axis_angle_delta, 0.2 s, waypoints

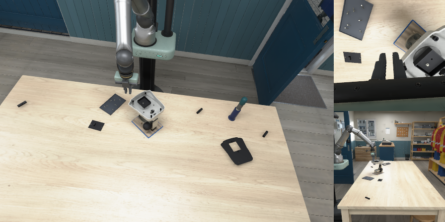R 555 -23 986, 2 0 -100, -1 100 0, 12. Base. Camera 1219 159 1788, -57 4 -82, -7 99 9

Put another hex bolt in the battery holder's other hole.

position: -1.8 -3.5 -3.5; rotation: -0.02 0.01 1.00 18.0
base: 0.0 0.0 0.0
